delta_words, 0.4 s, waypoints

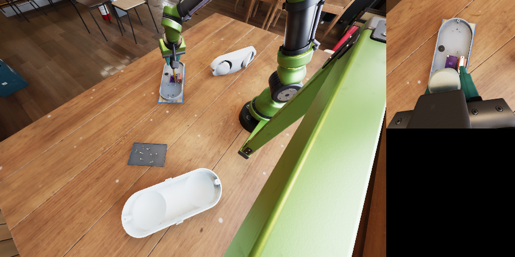R -97 378 563, -16 88 44, 94 0 34, 34. Camera 527, 0 88 47, 100 0 0

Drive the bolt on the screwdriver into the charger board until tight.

R down 2 close 33
